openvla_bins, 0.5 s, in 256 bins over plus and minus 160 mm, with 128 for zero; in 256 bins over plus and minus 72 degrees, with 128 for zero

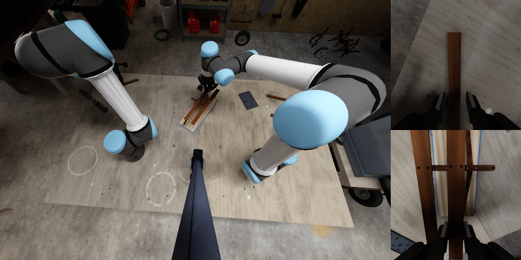R 77 -269 834, 6 29 95, -83 -52 21, 23. L -567 -392 998, 0 37 93, 42 84 -34, 34. Camera 839, 0 -37 -93

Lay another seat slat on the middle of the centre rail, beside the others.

136 135 131 128 128 128 40 128 128 128 128 128 128 103
